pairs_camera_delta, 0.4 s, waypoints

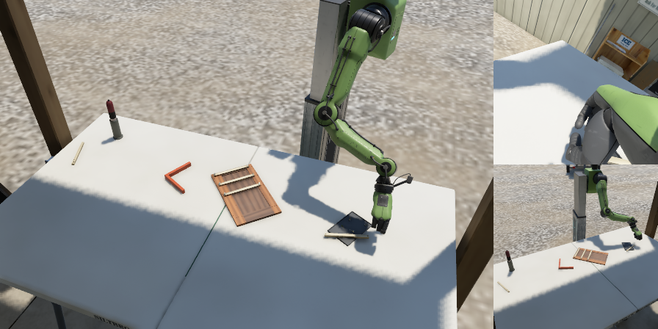R 483 230 1474, 8 81 59, -33 58 -75, 2, tips 18 35 106, 18 59 108, 7 43 74, -10 40 66. Base. Camera 1197, -1 -76 -65

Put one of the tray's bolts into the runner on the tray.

position x=-79 y=-30 z=+38 rotation rx=-1.3 ry=+19.7 rz=+14.8 grip=-1 thumb thumb_x=+0 thumb_y=+0 thumb_z=+0 index index_x=+0 index_y=+0 index_z=+0 middle middle_x=+0 middle_y=+0 middle_z=-1 ring ring_x=+0 ring_y=+0 ring_z=+0 | base forward=+0 left=+0 turn_left=+0.0
